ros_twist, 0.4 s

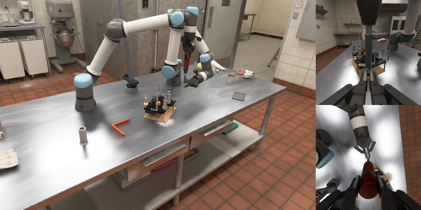R 400 204 383, 0 -1 -100, 97 -24 0, 37. L 401 223 148, 0 -98 -17, -100 0 0, 4. Camera 1461 -911 775, -68 56 -46, 62 79 4

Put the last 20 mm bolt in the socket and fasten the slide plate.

right_twist: {linear: {x: 0.000, y: 0.001, z: 0.000}, angular: {x: 0.00, y: 0.00, z: -0.73}}
right_gripper: {position: 0.000}
left_twist: {linear: {x: 0.000, y: 0.000, z: 0.000}, angular: {x: 0.00, y: 0.00, z: 0.00}}
left_gripper: {position: 0.000}
